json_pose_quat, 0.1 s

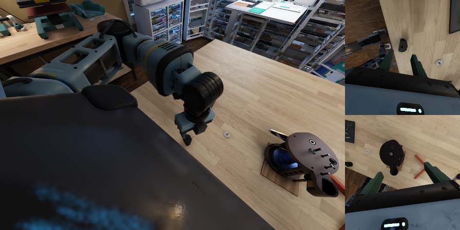R 525 -296 308, 31 21 -93, 57 -82 0, 110. L 360 128 99, -1 -1 -100, 92 -38 -1, 46. Base. Head 43 56. Camera 180 49 495, 40 38 -83, 69 -73 0
{"right": {"position": [0.525, -0.296, 0.308], "rotation": [0.057, -0.937, -0.294, -0.181], "gripper": 0.110}, "left": {"position": [0.360, 0.128, 0.099], "rotation": [0.000, -0.832, -0.555, 0.005], "gripper": 0.046}, "base": [0.000, 0.000, 0.000], "head": [0.758, 0.982]}

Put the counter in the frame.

{"left": {"position": [0.362, 0.130, 0.088], "rotation": [0.000, -0.830, -0.558, 0.005]}}
